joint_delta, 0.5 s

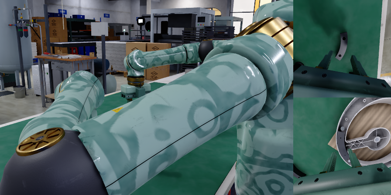R joints 96 25 -94 73 118 -99 103, 595 -153 96, 0 1 -100, -41 -91 -1, 38. L joints 56 68 -54 126 111 -114 -115, 399 313 89, 0 0 -100, 42 91 0, 56. Torso joints 257. Base. Camera 33 648 417, 52 -82 -25, -84 -54 1

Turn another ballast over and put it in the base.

R500500500500500500500499 L467500500494454532482491
